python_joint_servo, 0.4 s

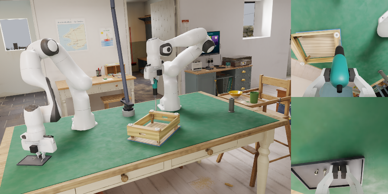R joints -73 29 24 141 -43 17 -149, 401 -658 15, 0 0 -100, 65 76 1, 6. L joints -75 59 129 154 -43 77 -64, 286 111 306, 0 0 -100, -52 85 0, 35. Camera 1746 -580 650, -89 37 -27, 40 91 -6
right.servo_j([-1.272, 0.512, 0.419, 2.453, -0.746, 0.290, -2.604])
right.gripper.move(0.006)
left.servo_j([-1.314, 1.026, 2.256, 2.691, -0.748, 1.339, -1.120])
left.gripper.move(0.035)

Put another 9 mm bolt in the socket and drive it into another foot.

right.servo_j([-1.275, 0.509, 0.423, 2.454, -0.743, 0.292, -2.606])
right.gripper.move(0.000)
left.servo_j([-1.317, 1.025, 2.248, 2.701, -0.759, 1.330, -1.118])
left.gripper.move(0.025)
